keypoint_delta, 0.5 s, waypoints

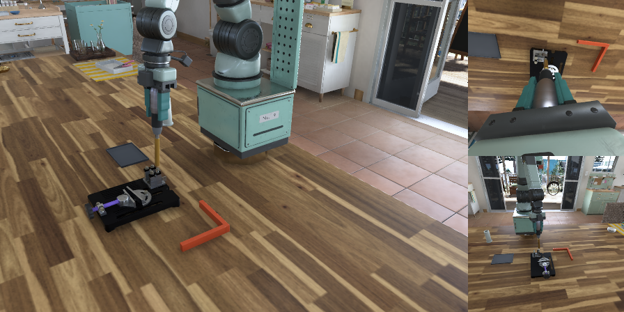R -199 375 928, -6 99 -10, 79 -1 -62, 35. Camera 613, 0 47 88, 100 -1 0

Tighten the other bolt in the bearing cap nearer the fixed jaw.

R505505508525499474471499516
